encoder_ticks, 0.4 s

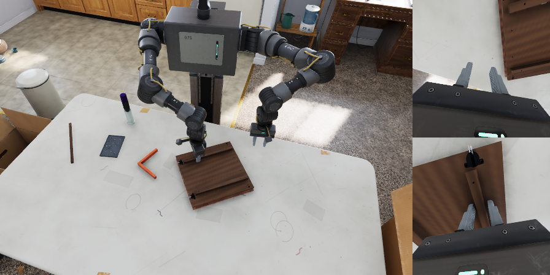R joints 82 -8 -110 71 -70 -1 53, 500 29 53, -1 0 -100, -89 -46 1, 30. L joints 106 46 -125 117 -64 0 -22, 450 331 153, -1 0 -100, 0 -100 0, 40. Torso joints 755. Base. Camera 1302 173 1166, -64 -8 -76, -13 99 1
2985,1958,795,2856,1255,2037,2650,30,3251,2567,627,3384,1317,2044,1801,40,755,0,0,2048

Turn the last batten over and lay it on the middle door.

3038,1974,795,2911,1249,2071,2686,30,3253,2567,627,3386,1316,2044,1803,40,754,0,0,2048
